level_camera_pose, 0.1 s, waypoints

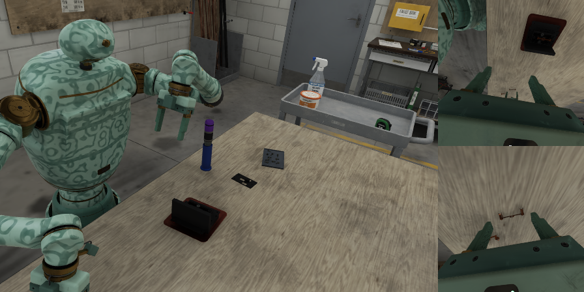R -293 726 437, -7 96 -26, 97 1 -24, 82. L -113 494 911, -18 94 -29, 85 0 -53, 80. Base. Camera 784, 4 50 86, 100 -9 0
R427682359493596474597501476082 L472624478482594471585500447080 B500500500

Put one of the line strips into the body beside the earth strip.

R427688358498600496597501477082 L472624478483594471585500448080 B500499500
